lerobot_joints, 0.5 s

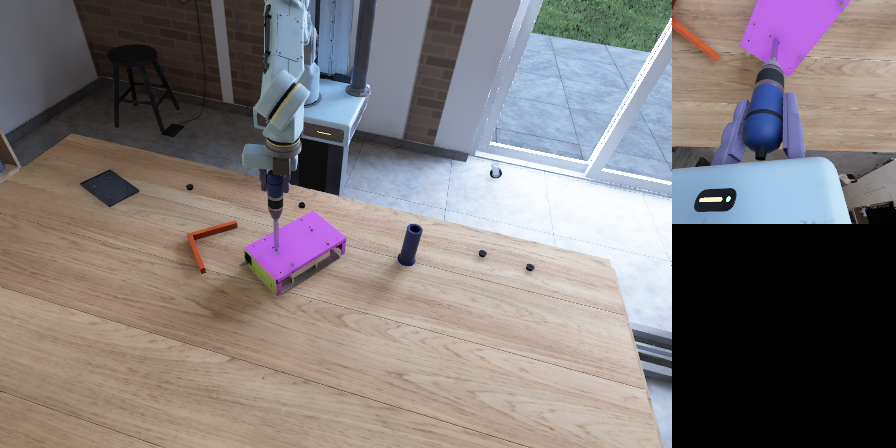R joints -14 48 5 68 -26 77 -17, 669 178 267, 0 -1 -100, -25 97 -1, 34. Torso joints 568. Base. Camera 1325 427 825, -71 -14 -69, -26 96 7
{"j1.pos": -13.6, "j2.pos": 47.9, "j3.pos": 5.4, "j4.pos": 67.8, "j5.pos": -26.3, "j6.pos": 76.6, "j7.pos": -16.9, "grip.pos": 47, "t1.pos": 568.2, "forward.pos": 0.0, "left.pos": 0.0, "turn_left.pos": 0.0}

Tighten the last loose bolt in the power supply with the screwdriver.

{"j1.pos": -16.2, "j2.pos": 53.2, "j3.pos": 6.6, "j4.pos": 52.0, "j5.pos": -32.4, "j6.pos": 89.9, "j7.pos": -30.2, "grip.pos": 0, "t1.pos": 568.5, "forward.pos": 0.0, "left.pos": 0.0, "turn_left.pos": 0.0}
